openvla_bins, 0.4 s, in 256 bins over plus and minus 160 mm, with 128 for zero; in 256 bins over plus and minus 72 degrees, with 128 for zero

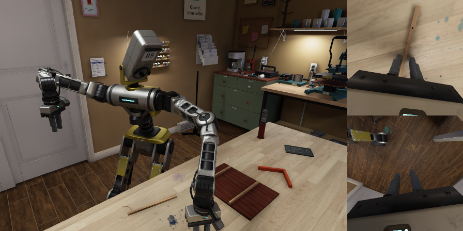R -549 58 1014, 0 93 36, -11 36 -93, 27. L 96 420 752, -1 93 36, -98 6 -19, 24. Base. Camera 679, 0 -93 -36

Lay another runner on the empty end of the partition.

128 128 128 128 128 128 63 128 128 128 128 128 128 1 128 128 128
